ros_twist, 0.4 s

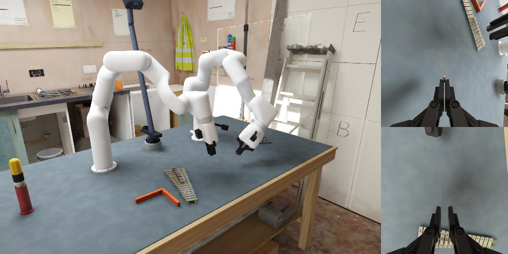R 467 52 128, 5 20 -98, 97 -26 0, 13. L 492 228 79, -18 -67 -72, -67 -45 59, 2. Camera 1304 -710 613, -75 58 -31, 61 79 -2

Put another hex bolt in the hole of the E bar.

right_twist: {linear: {x: 0.000, y: 0.000, z: 0.000}, angular: {x: 0.00, y: 0.00, z: 0.00}}
right_gripper: {position: 0.013}
left_twist: {linear: {x: -0.019, y: -0.187, z: -0.012}, angular: {x: -1.17, y: -1.00, z: -0.84}}
left_gripper: {position: 0.000}
